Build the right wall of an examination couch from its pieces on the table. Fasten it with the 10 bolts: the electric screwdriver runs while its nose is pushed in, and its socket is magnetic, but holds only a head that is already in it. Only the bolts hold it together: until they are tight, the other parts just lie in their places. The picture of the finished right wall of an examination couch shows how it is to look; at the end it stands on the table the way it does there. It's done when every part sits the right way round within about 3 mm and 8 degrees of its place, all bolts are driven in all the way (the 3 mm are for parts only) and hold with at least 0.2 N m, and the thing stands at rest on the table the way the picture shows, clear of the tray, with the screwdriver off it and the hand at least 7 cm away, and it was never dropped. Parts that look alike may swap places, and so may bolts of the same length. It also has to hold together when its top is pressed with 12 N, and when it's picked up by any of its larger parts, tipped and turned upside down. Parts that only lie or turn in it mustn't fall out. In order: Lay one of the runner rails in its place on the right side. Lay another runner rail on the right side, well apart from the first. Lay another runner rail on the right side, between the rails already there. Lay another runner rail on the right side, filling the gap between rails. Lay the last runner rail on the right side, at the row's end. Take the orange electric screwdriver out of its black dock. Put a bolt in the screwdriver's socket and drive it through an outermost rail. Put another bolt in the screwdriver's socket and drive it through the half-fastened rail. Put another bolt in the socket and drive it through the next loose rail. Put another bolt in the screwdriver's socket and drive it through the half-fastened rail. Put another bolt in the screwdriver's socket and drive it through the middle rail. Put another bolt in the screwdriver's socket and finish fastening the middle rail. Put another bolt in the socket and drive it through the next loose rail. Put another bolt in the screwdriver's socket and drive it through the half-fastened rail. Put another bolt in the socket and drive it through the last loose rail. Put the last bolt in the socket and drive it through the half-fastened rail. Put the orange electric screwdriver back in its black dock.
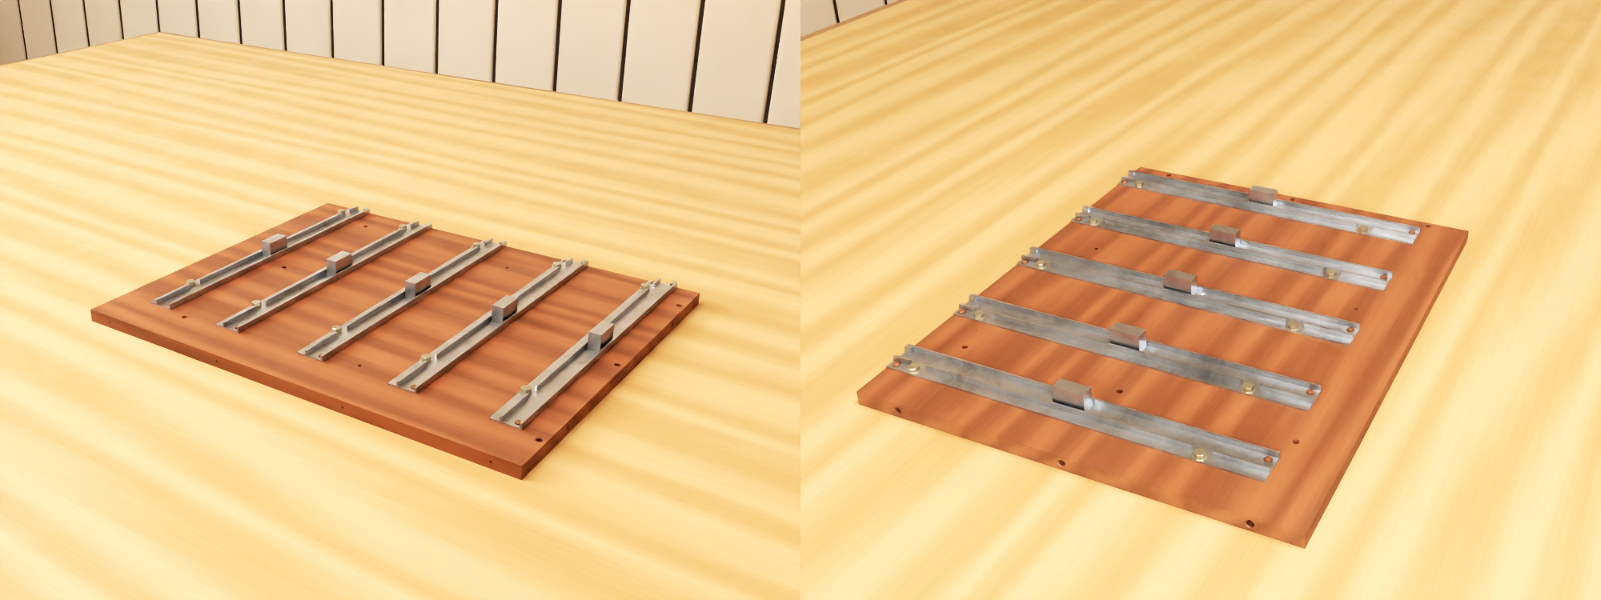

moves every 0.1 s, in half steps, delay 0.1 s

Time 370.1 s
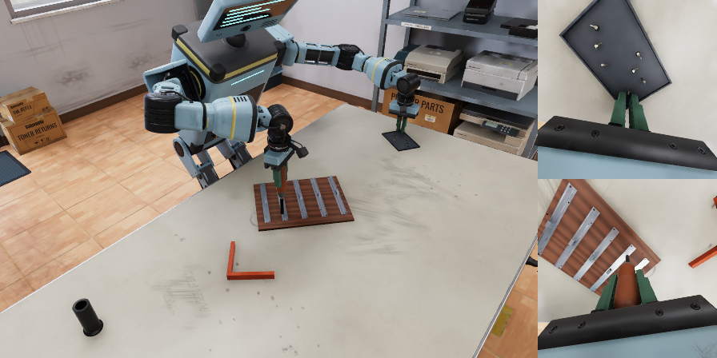C536 R495679491500600500452500412031e420609479 L627712616500600499418501557007e574645670

R497512500 L500510500
L500510500
L499510499
L500500500
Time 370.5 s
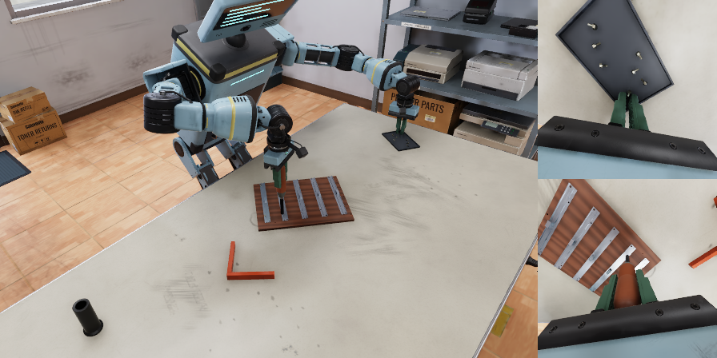C536 R495680491500600500452500412031e420609479 L627713616500600499418501557007e574646670

hold
hold
hold
hold
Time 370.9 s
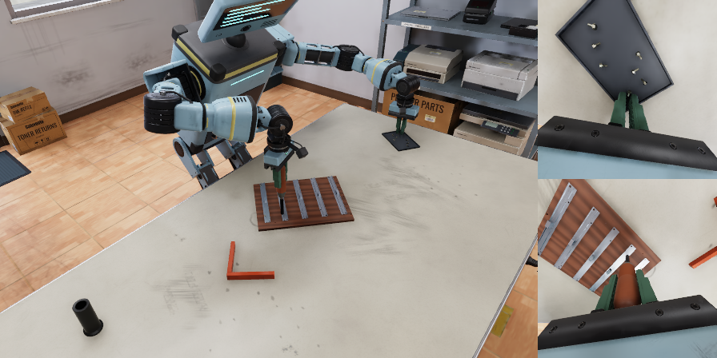C536 R495680491500600500452500412031e420609479 L627713616500600499418501557007e574646670

hold
L501502499500500500497
R499512499
L499502499
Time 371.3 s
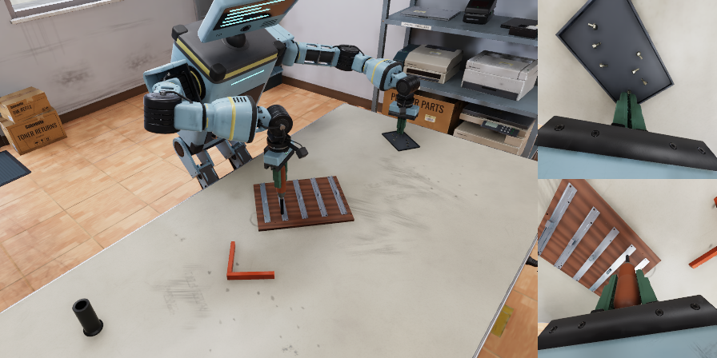C536 R495680491500600500452500412031e420610479 L627713616500600499418501557002e574646670

hold
hold
hold
hold
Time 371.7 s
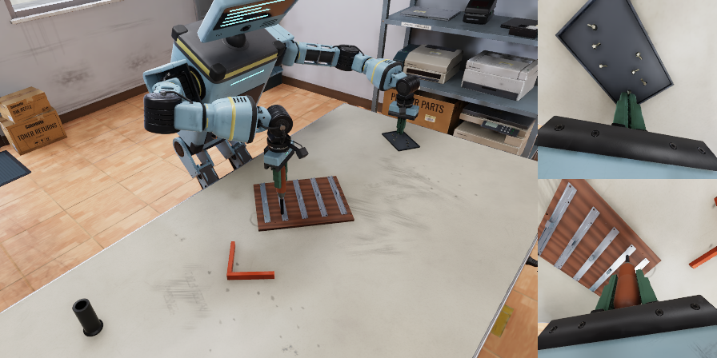C536 R495680491500600500452500412031e420610479 L627713616500600499418501557002e574646670

hold
hold
L500502500500500500506
hold
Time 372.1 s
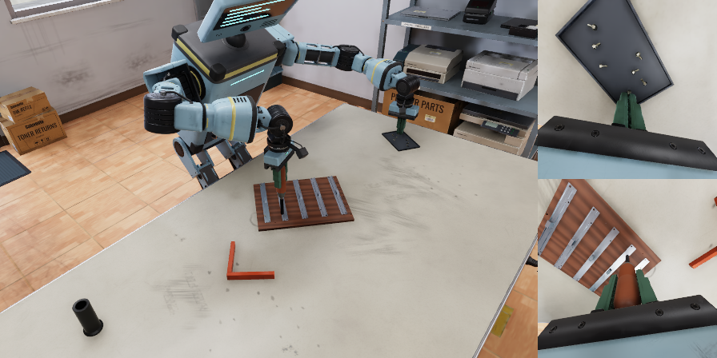C536 R495680491500600500452500412031e420610479 L627713616500600499418501557006e574646670

hold
hold
L500502500501500501494
hold
hold
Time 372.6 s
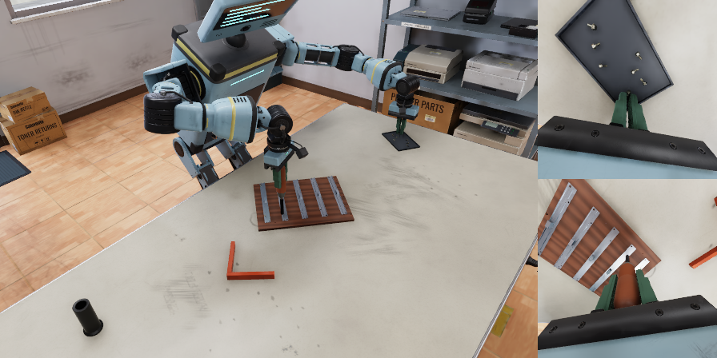C536 R495680491500600500452500412031e420610479 L627713616500600499418500557002e574646670

hold
hold
hold
hold
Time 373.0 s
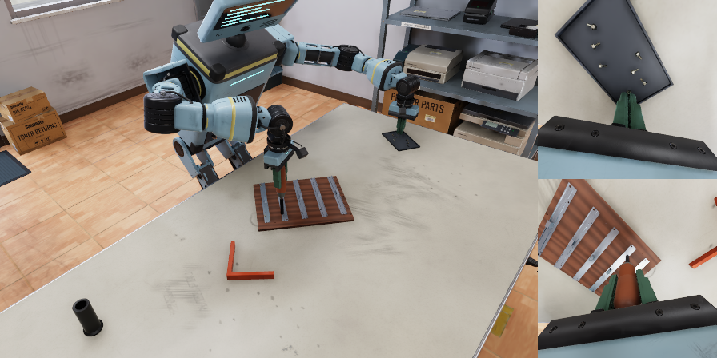C536 R495680491500600500452500412031e420610479 L627713616500600499418500557002e574646670

hold
hold
hold
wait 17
R496508496504500498500 L501496499
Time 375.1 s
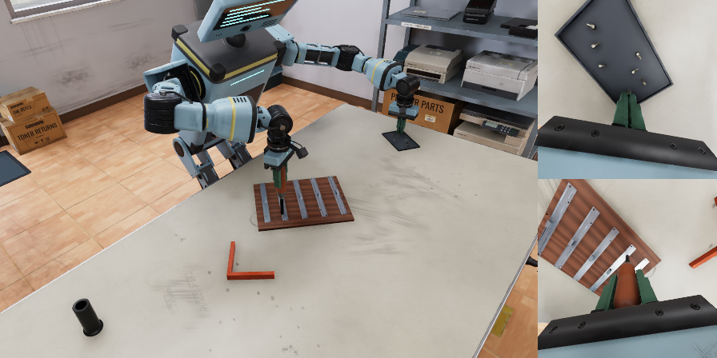C536 R495680491500600500452500412031e420610479 L627713616500600499418500557002e574646670

R492502490510500495500 L501484499
R489500482518500492500 L494476495496500502500
R483506471528500487500 L485476489490498505500
R478512467532500483500 L471480479485498508500
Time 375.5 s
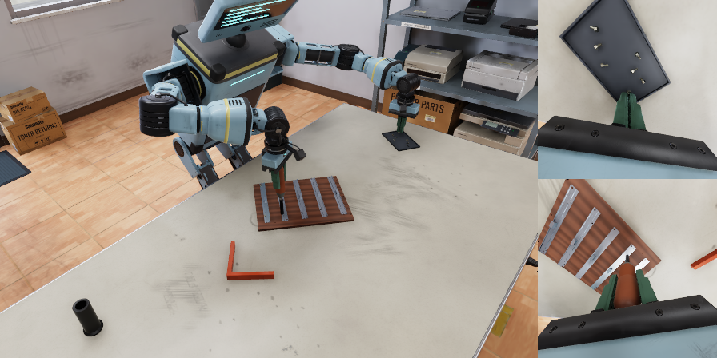C536 R493679487506599513453515413031e413613478 L625709615498600496418501557002e574644672

R480514468532500483500 L453486469481498510500
R483514471529500486500 L435490458478496513500
R486512477525500487500 L421492448477496514500
R491504484518500492500 L413492441477496514500
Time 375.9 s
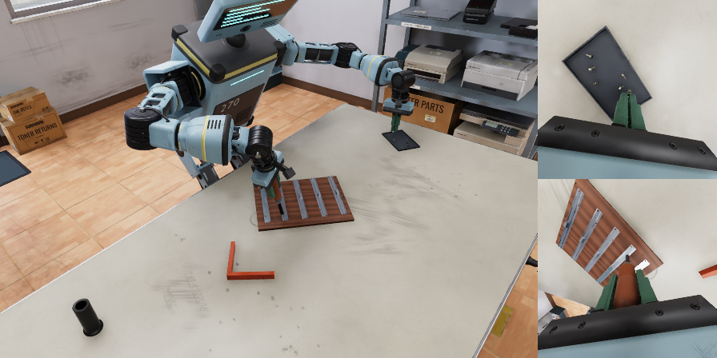C536 R489681480518592534456539419031e404621477 L612706606491598481416503555002e572645678

R497490495 L413492441478496515500e494500519
R500474503e499486501 L413492441478496515500
R502466507 L412492442478498513500
R513468512501500501500 L409492443478498513500
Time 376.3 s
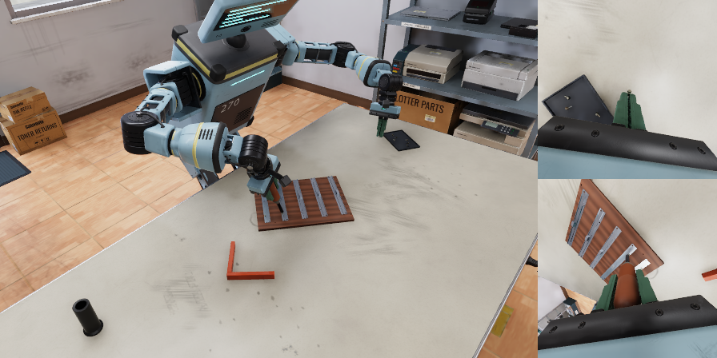C536 R489677479519591537457542420031e403619477 L595704594483593467415503552002e571645681

R530472530502498504500 L408496441478496515500
R545470549 L412494442478496515500
R557472565501498501500e553478504 L413492444477498514500
R565476572503498503500 L413492444477498514500
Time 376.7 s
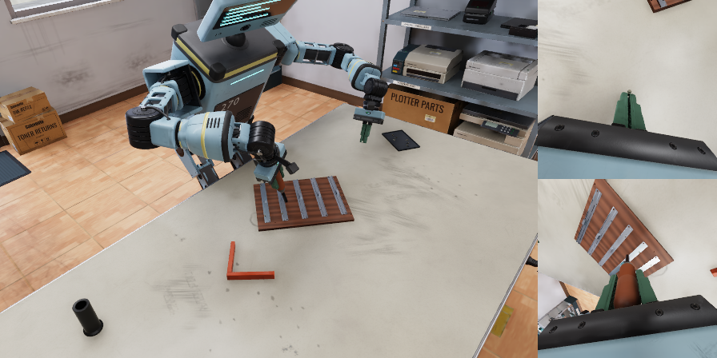C536 R496671487517591538457541420031e412616477 L575703581475584452413502550002e570648681

R566480573503498503500 L416492446478498515500
R566486573503498503500e572486513 L424496453479498514500
R566484573503500503500 L437492459481498512500
R566484576502500504500 L450492469484498512500
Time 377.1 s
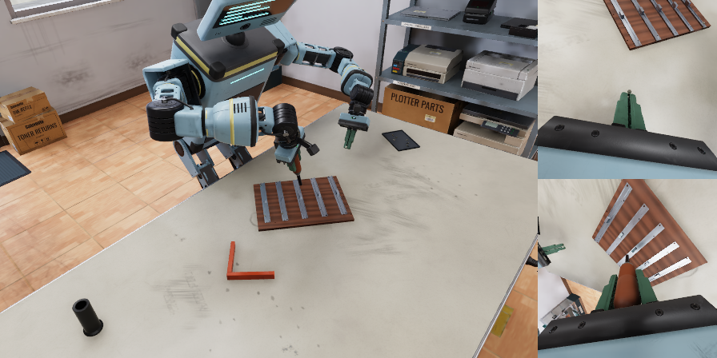C536 R511668504514591540457542420031e428613480 L558702570468572439412501548002e569654679

R565482574501498501500e576486526 L465494476486498509500
R566488573503498503500 L478498486492498506500e500506497
R566486570503498503500 L490500493
R563486573 L499498499
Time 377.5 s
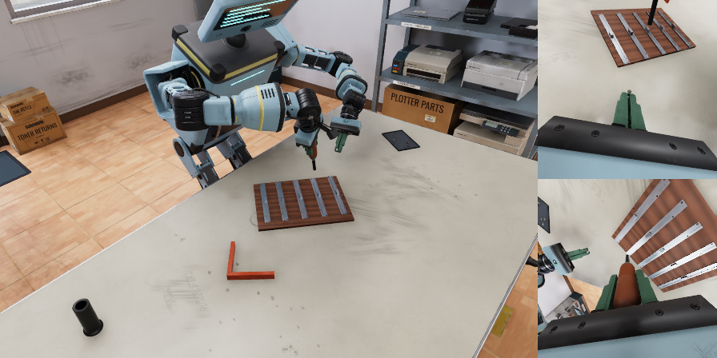C536 R526664520511590541456542420031e445610487 L551700566465565433411500546002e569655679

R564488576501498501500e575494546
R566488573502498504500 Le501500501
R560490570
R556492564501500501500 L503498500499500499500
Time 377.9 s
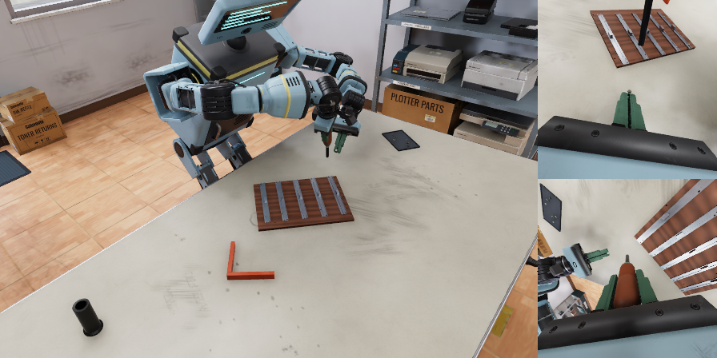C536 R540662536508590542456541420031e461608498 L551700566465565432411500546002e569655679

R545510551503498503500 L497506500
R533508538
R521514524501500501500
R511512512
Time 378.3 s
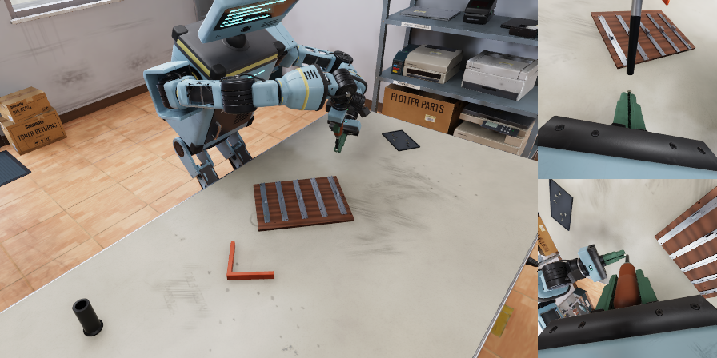C536 R549664547506590544456542420031e470612506 L551701566465565432411500546002e569656679

hold
R500500500
hold
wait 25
R499502501
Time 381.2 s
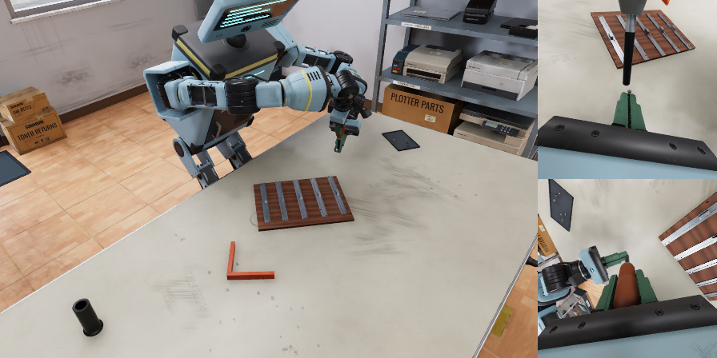C536 R550665548506590544456542420031e471613506 L551701566465565432411500546002e569656679

R496508507
R493514510
R496512510
R497508506 L500498500
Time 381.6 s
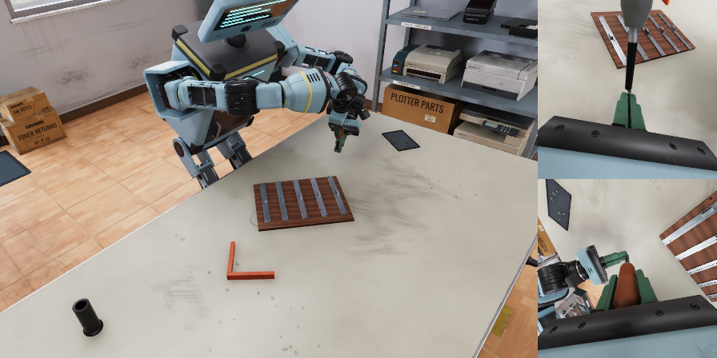C536 R549668550506590544456542420031e471614506 L551701566465565433411500546002e569656679

R496504504
R492502503500500497500 L500498500
R485500508495504490500
R479498511491502484500
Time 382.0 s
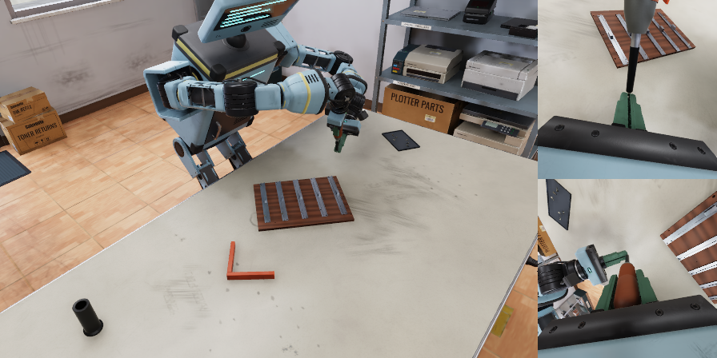C536 R547668550510590542457542420031e468612503 L551701566464565433412500547002e569656679

R479500511489486477500e472474480
R485502508486462471500
R493502505483434466500
R500500500481416464500e503522494
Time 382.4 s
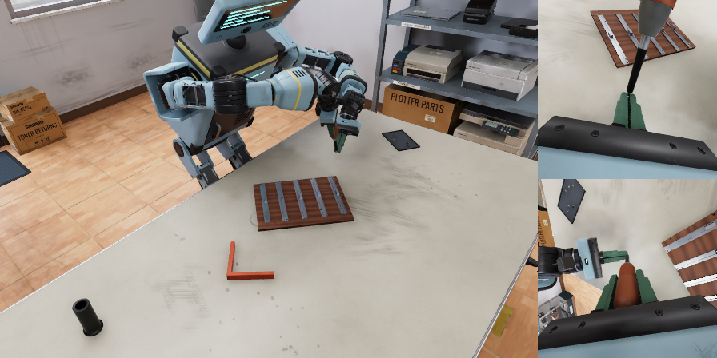C536 R544668552520591537499538407031e463610499 L551701566465565433411500547002e569656679

R501504499481410464500
R500502503478410464500
R499504501481418467500e504518498
R500502500486434474500
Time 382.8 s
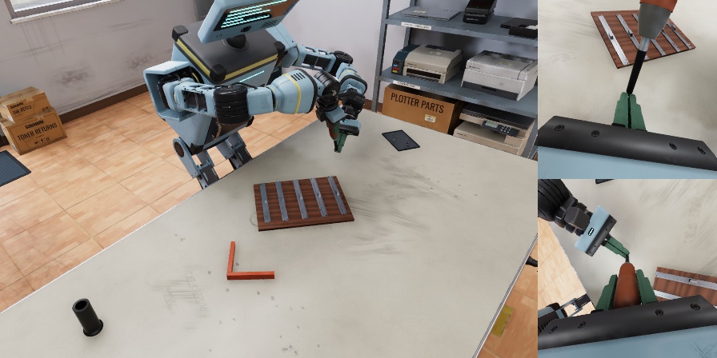C536 R544668552520591537563517424031e464615498 L551701566465565433411500547001e569656679

R501500501492466488500
hold
hold
R499502501500500500500
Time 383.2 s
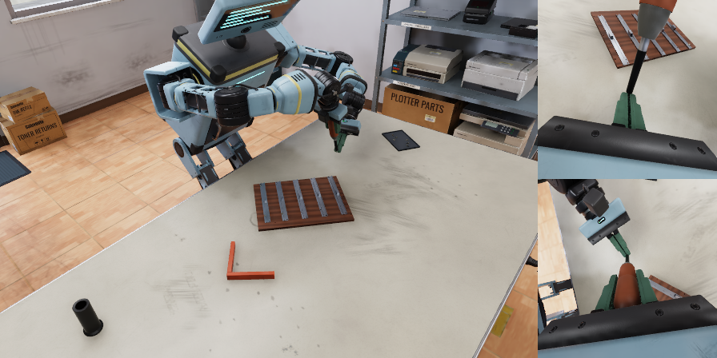C536 R544668552520591537570513430031e464616498 L551701566465565433411500547002e569656679

hold
hold
R500500500
hold
hold
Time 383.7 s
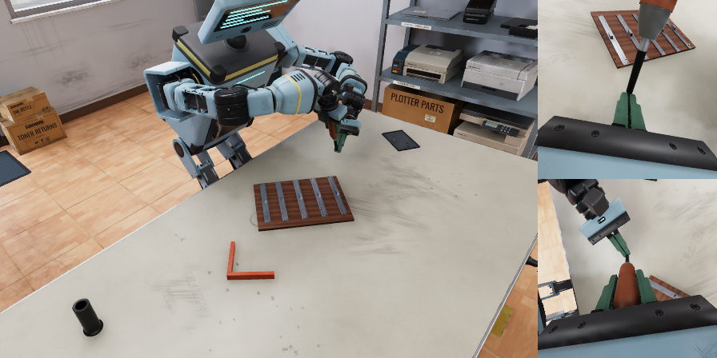C536 R544668552520591537570513430031e464616498 L551701566465565433411500547002e569656679

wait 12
L500500500499500501514
hold
L500500500500500500500
hold
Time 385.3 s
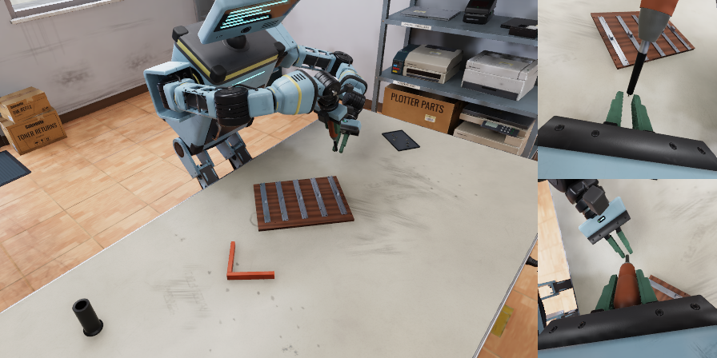C536 R544668553519591537570513430031e464616498 L551700566464564432411500546016e569656679

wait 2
L500500503
R500492497 L503502508
R494488495500502500500 L508502512500504497500
R487492491500510506500 L512502511495514485500
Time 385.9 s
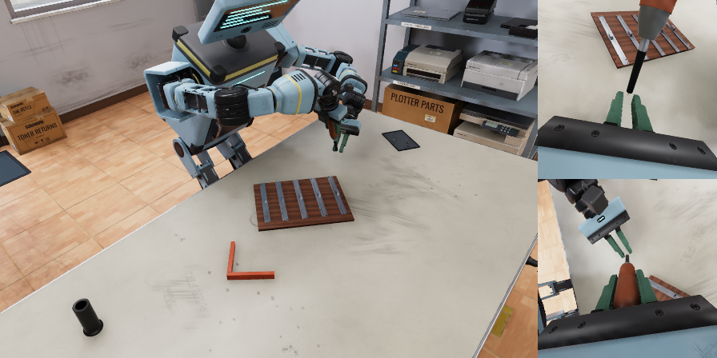C536 R544668552520591537570513430031e463616498 L552701567464565433412500547016e569656680

R477496490501520511500 L516502509491526471500
R464498484501530517500 L523502510491538459500
R454498480498536520500e472472483 L529502513489546452500e504486496
R439500472498536520500 L535502515487550448500
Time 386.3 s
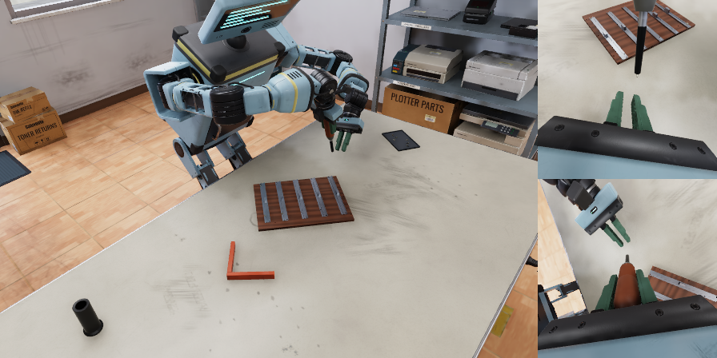C536 R536667548516593532551520416031e459612495 L557701570466570437432528568016e569654680

R430500467498538520500 L539504519487552448500
R427504461498538520500e446476473 L542506519489554452500
R430500461498538520500 L543502518489556452500e504492496
R430502461498538520500 L545502519490556454500
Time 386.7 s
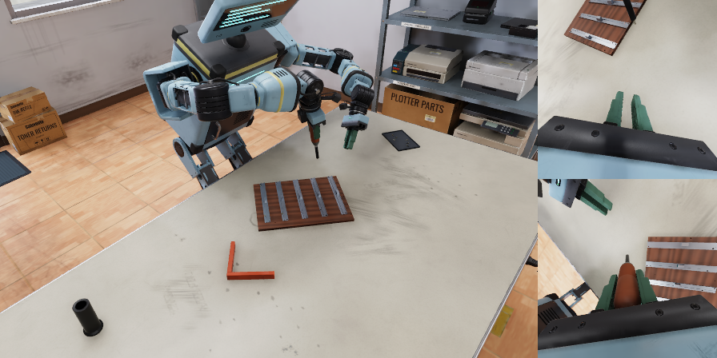C536 R521668540511596527521524405031e447606489 L566702574469577444479552583016e570653680

R430500461497538519500 L545502519490556454493
R424506464495540517500 L542506519492558455500
R429502468494540516500 L543502518493560456500
R433506467494540516500 L542504519494562459500
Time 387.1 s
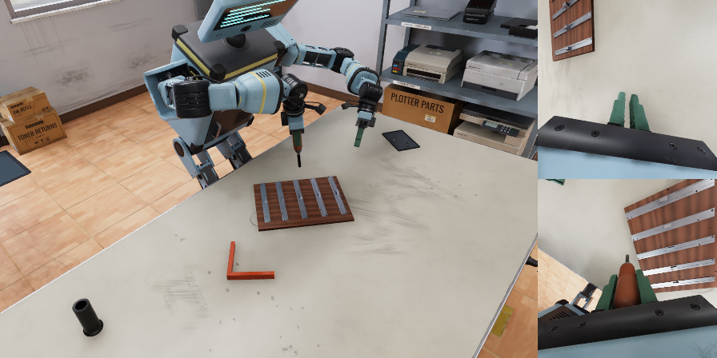C536 R507669533506597522493522403031e435602485 L575703577472582450527556578007e570651678

R440510468494538516500e456484492 L542504519494562459500
R452512473495536514500 L544502520494562462500
R464514484494534513500 L544502520495562463500
R478520491495526509500 L544504520497564465500e507490490
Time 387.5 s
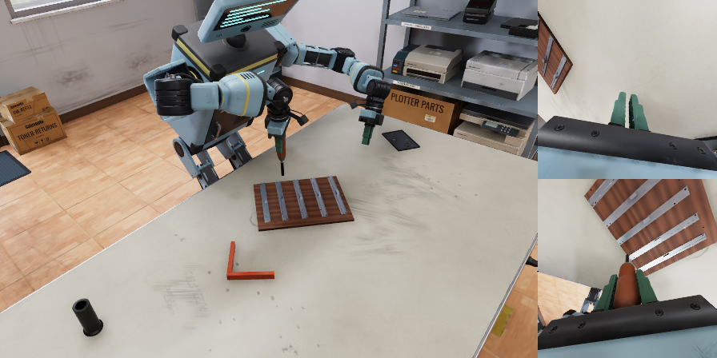C536 R495671527501599516463515408031e427600483 L584703582476588459574544551007e571651677

R493520499496518507500 L544504520497566465500
R500510500 L545502519498566466500
L545502519498566469500
L542504519500566470500
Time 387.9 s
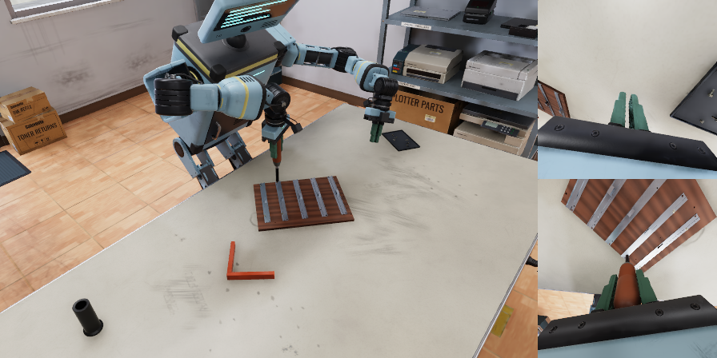C536 R493675527498599514453511413031e428600483 L594704586481593468597523506007e573649674

L541504520500568470500
R500498500500502500500 L544502520500570473500
L545502522501570474500e506488484
L544502520503570476500
